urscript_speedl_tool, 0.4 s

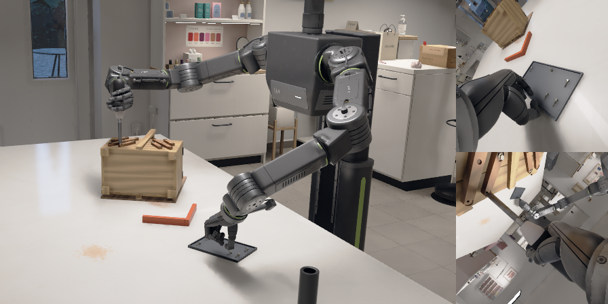R -330 331 1702, -40 15 -90, 91 15 -38, 0, tips 13 39 102, 17 47 104, 4 28 97, -11 39 103, -24 40 91. L 13 597 1326, 0 100 0, 57 0 -82, 3, tips 14 -28 90, 15 -51 92, 5 -37 62, -9 -34 55, -18 -33 50. Base. Camera 622, 1 26 97, 100 -4 0

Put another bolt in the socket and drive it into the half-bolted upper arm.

speedl(in_tool([-0.003, -0.004, -0.002, 0.00, 0.00, 0.00]), a=5) # right
rq_move(255) # right
set_thumb([0.000, 0.000, 0.000]) # right
set_index([0.000, 0.000, 0.000]) # right
set_middle([0.000, 0.000, 0.000]) # right
set_ring([0.000, 0.000, 0.000]) # right
set_little([0.000, 0.000, 0.000]) # right
speedl(in_tool([0.000, 0.000, 0.000, 0.00, 0.00, 0.00]), a=5) # left
rq_move(244) # left
set_thumb([0.000, 0.000, 0.000]) # left
set_index([0.000, 0.000, 0.000]) # left
set_middle([0.000, 0.000, 0.000]) # left
set_ring([0.000, 0.000, 0.000]) # left
set_little([0.000, 0.000, 0.000]) # left
set_base([0.000, 0.000, 0.000])
